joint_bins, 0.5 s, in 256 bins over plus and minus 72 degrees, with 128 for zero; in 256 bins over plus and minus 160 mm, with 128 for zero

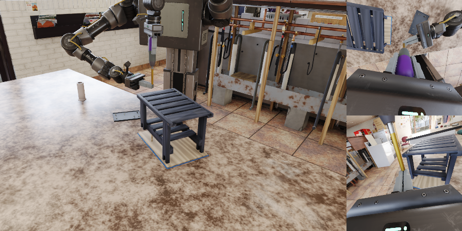R joints 57 40 -118 119 25 3 -135, 367 2 184, 17 98 -9, 99 -17 0, 1. L joints 126 3 -102 123 -61 22 -13, 368 11 358, 3 -3 -100, -71 -71 0, 33. Torso joints 783. Base. Camera 1478 517 624, -85 -30 -44, -35 94 3

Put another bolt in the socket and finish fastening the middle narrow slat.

128 128 128 128 128 128 128 31 128 128 128 128 128 128 128 0 128 128 128 128
